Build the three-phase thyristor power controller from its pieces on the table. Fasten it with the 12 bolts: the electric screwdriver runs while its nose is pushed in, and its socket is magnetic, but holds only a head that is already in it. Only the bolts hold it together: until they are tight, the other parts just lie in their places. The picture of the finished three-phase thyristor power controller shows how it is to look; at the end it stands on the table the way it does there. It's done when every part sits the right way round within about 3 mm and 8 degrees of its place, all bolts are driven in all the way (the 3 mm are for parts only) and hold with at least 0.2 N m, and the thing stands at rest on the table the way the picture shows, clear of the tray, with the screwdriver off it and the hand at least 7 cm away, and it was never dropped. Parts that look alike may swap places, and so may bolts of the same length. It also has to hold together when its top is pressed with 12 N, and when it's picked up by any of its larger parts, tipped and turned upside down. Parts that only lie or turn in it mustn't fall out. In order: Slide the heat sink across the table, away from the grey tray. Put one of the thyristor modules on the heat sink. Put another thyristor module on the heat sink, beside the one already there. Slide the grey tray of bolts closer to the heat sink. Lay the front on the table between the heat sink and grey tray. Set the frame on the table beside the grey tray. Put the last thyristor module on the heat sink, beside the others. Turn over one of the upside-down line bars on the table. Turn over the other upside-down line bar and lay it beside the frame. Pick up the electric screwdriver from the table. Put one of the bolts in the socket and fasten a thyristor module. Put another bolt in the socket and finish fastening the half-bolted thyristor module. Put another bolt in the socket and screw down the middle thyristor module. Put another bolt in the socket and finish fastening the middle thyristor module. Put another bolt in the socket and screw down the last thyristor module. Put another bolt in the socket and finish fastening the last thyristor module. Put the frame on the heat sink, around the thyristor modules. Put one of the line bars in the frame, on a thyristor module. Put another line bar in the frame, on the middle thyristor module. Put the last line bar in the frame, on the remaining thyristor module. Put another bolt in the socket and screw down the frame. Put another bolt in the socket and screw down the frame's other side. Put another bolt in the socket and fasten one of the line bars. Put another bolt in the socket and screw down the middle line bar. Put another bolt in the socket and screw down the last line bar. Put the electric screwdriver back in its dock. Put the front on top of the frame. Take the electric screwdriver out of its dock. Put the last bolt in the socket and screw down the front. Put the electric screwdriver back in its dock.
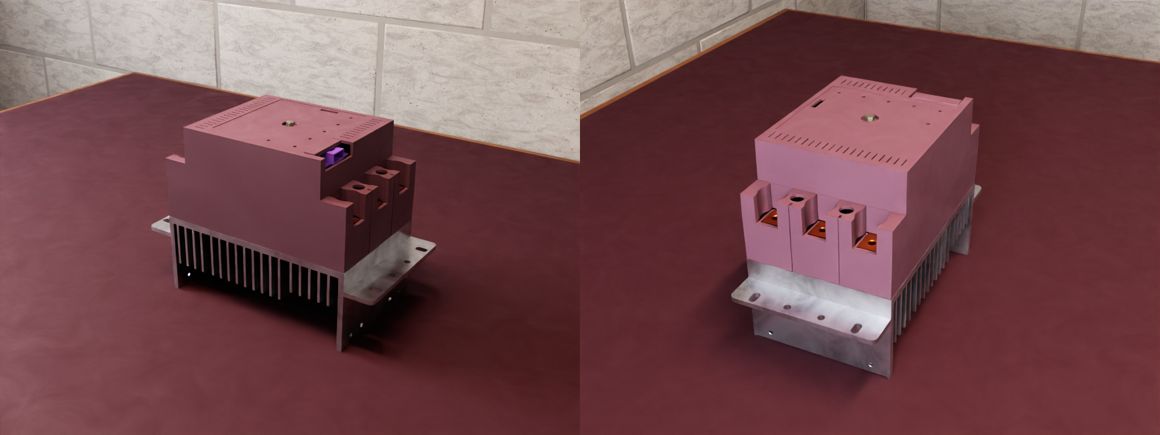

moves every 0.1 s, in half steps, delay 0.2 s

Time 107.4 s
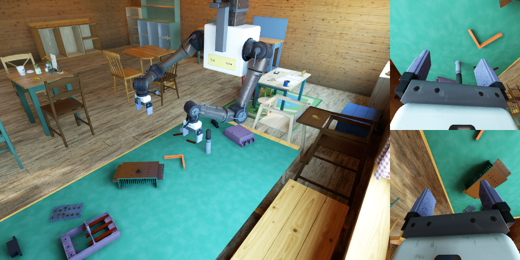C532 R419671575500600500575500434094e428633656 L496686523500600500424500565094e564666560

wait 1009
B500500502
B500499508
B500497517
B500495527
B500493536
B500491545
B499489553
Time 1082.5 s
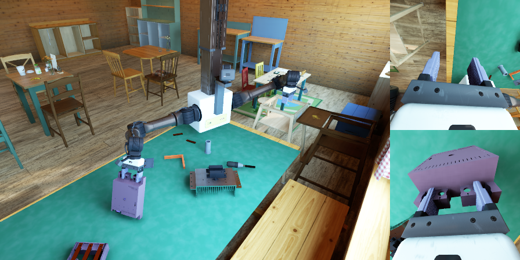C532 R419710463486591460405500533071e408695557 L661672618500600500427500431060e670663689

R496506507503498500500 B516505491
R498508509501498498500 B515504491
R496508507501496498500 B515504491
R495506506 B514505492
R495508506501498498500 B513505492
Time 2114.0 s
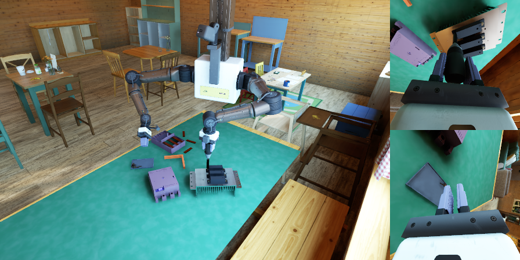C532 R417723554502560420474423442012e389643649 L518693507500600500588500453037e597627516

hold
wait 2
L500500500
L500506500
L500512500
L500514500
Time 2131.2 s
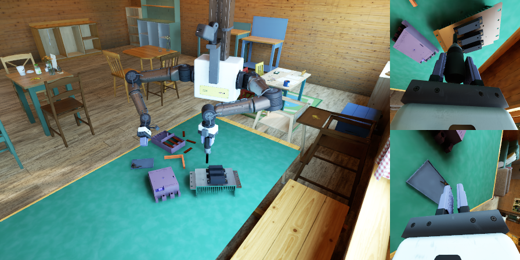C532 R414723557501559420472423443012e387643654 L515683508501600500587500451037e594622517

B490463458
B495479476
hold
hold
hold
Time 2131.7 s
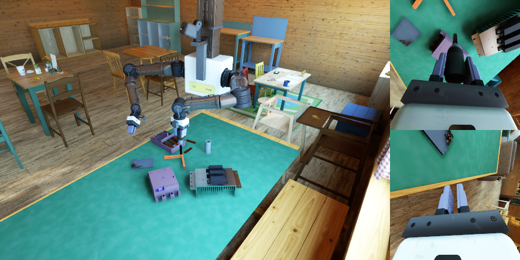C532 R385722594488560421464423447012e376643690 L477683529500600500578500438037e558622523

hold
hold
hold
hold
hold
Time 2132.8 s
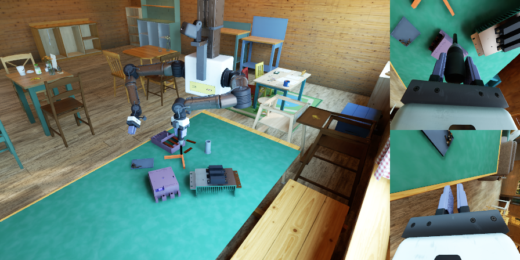C532 R387723592488560421464423447012e376643689 L479683527500600500579500438037e559622523

hold
R504502498501504496529
R519506495507512485500
R539510491515522473500
R554516488520534460500
R566520490523542454500
R571522496525546454500
R571520505526548456500
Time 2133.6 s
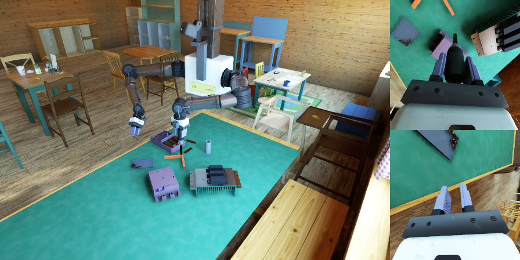C532 R394725590489569428443436448027e375642682 L479683527500600500579500438037e559622523

R570516509526550459500
R574512512526552462500
R575508516527554465500
R576506521527556468500
R576504527527558470500
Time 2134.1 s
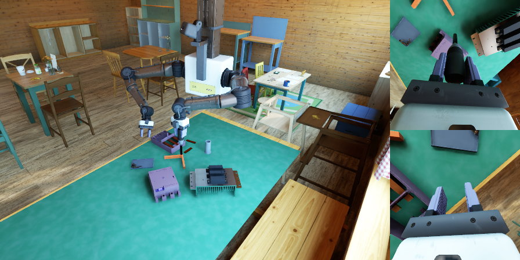C532 R413729592492587451407476473041e375643668 L479683528500600500579500438037e559622523

R574502530529558475500
R573500537529560477500
R573500540528560482500
R571498543530560486500
R566496542527558489500
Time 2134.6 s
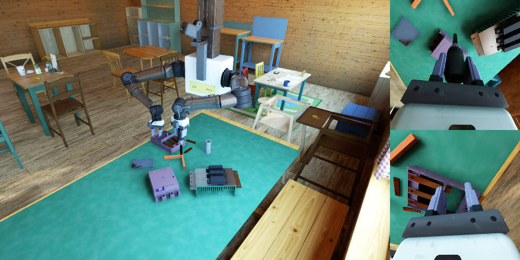C532 R431730598496597475402501518041e378649657 L479683528500600500579500438037e559622523

R553494536522548492500e514520467
R540496528517534496500
R518498513510516498500
R505498504
hold
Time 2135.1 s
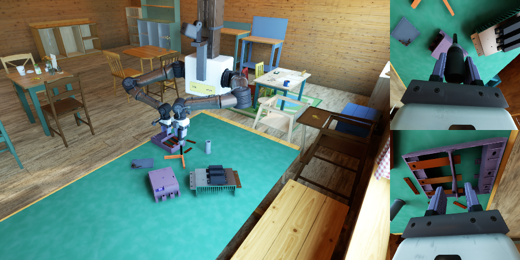C532 R448729609500600500423500564041e382656648 L479683528500600500579500438037e559623523

hold
hold
hold
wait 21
R500504500
R501516498
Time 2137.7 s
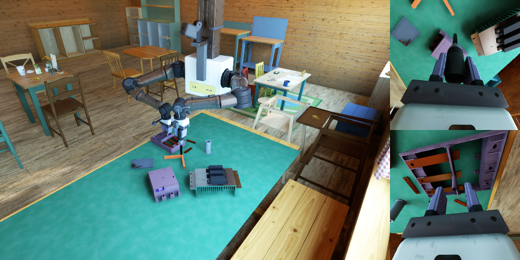C532 R449729609501600501425500566041e382656648 L479683527500600500579500438037e559622523

R501532498
R501546498
R501550498
R503542500
R500532500
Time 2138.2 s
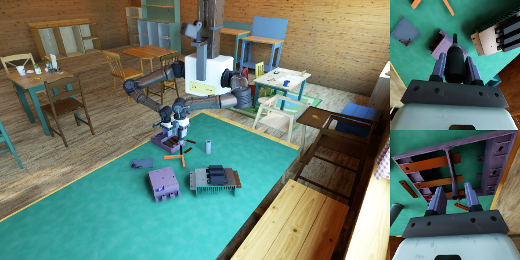C532 R449736609501600501425500566041e383659648 L479683527500600500579500438037e559622523

R498526499
R500520500
hold
R500502500
R500500500500500500460
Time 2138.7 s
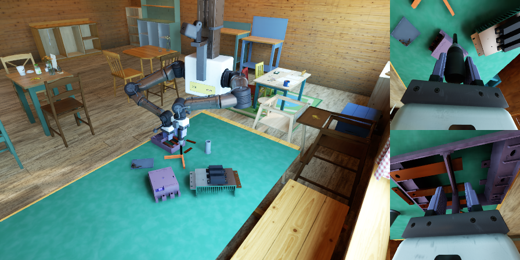C532 R449744609501600501425500566041e385664647 L479683527500600500579500438037e559622523

hold
hold
hold
hold
hold
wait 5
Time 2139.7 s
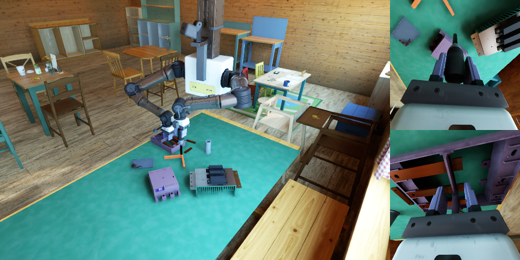C532 R450744609501600501425500566033e385665647 L479683527500600500579500438037e559622523

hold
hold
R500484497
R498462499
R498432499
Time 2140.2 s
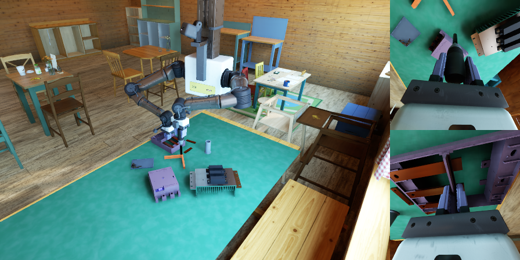C532 R449744610501600501425500566012e385664647 L479683528500600500579500438037e559622523

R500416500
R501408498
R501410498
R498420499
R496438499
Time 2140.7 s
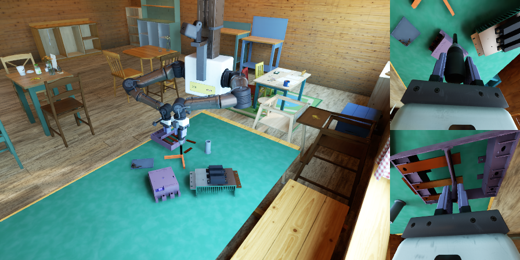C532 R450728610500600501425499566015e382656648 L479683528500600500579500438037e559622523

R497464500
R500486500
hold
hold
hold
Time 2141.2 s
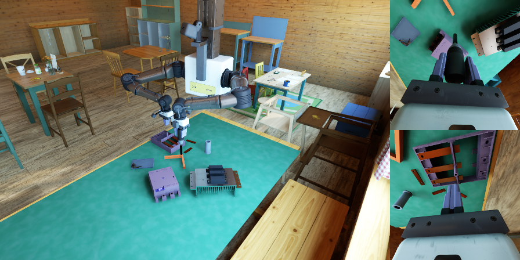C532 R449714610501600501425500566000e380648649 L479683527500600500579500438037e559622523

R500508500500500500540
R500542500e505518497
R500572500
R501558498
hold
hold
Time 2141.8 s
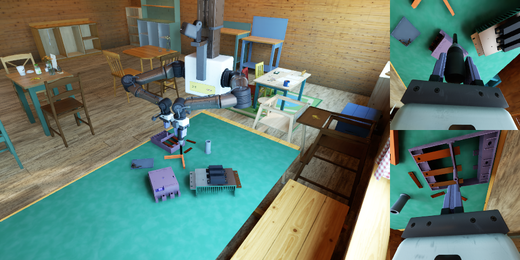C532 R449722610501600501425499566002e381652648 L479683527500600500579500438037e559622523

R497498500
hold
hold
hold
hold
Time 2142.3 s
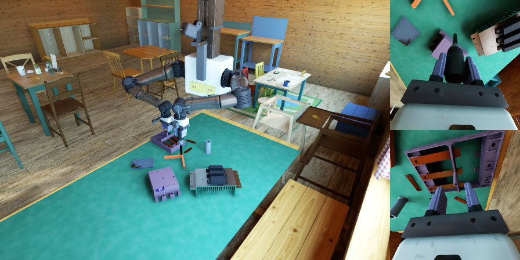C532 R449725610501600501425500566040e381654648 L479683528500600500579500438037e559622523

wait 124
R500506500
R501520498
R503538500
R500554500
R497562500
R497558500500502500500
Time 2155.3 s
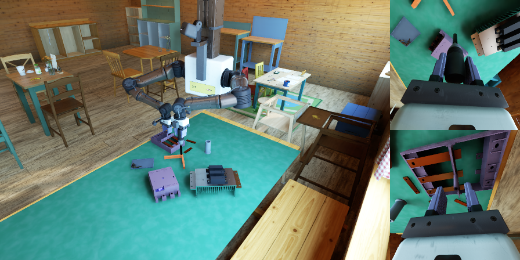C532 R449730610501600501425500566040e382656648 L479683527500600500579500438037e559622523

R500546500
R500534500
R500524500
R500512500
hold
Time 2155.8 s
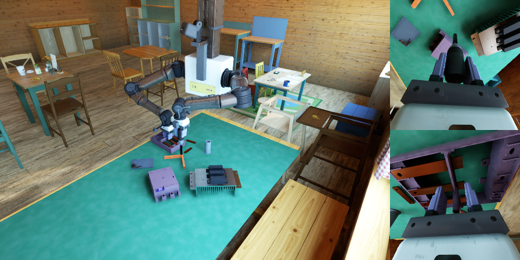C532 R449742610501600502425500566040e384664648 L479683527500600500579500438037e559622523

hold
R500498500500500500460
hold
hold
hold
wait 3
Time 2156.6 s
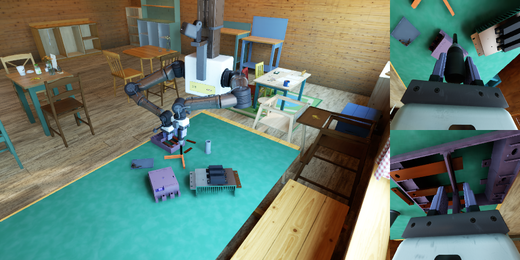C532 R449744610501600501425500566030e385664648 L479683527500600500579500438037e559622523

hold
hold
hold
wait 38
R501484498
R501460498
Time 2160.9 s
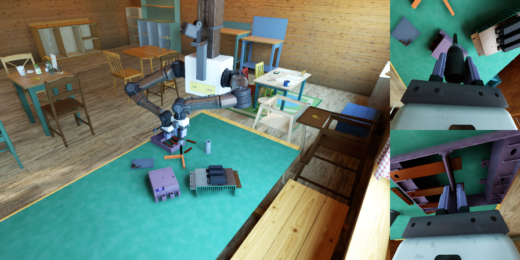C532 R449744610501600501425500566012e385664648 L479683528500600500579500438037e559622523

R500432497
R497416500
R497408500
R500406500e486444501
R500418500
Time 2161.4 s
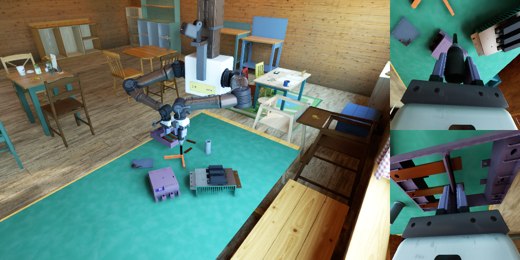C532 R449730610501600502425499566012e382658649 L479683527500600500579500438037e559622523

R500436500
R500462500
hold
hold
hold
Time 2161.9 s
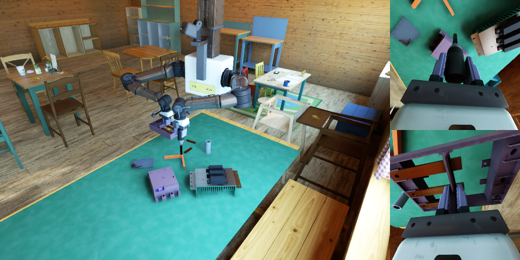C532 R449714611501600502425500566012e380648650 L479683528500600500579500438037e559622523

hold
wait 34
B501505507
B503514521
B505525539
B506534554
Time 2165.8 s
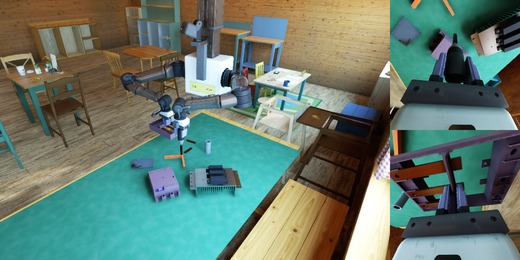C532 R449714610501600502425499566012e380648648 L480683527500600500579500439037e560622523

B509541564
B512543569
B514541567
B514536560
B513528548
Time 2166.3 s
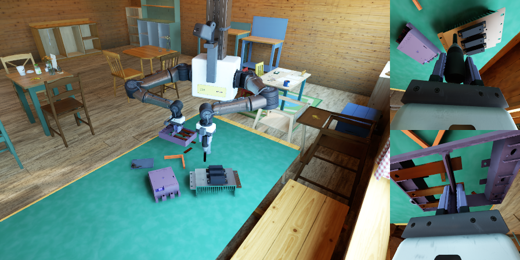C532 R474714584500600502414500550012e398648609 L519683509500600500589500455037e599622520

B509519533
B504508515
hold
hold
hold
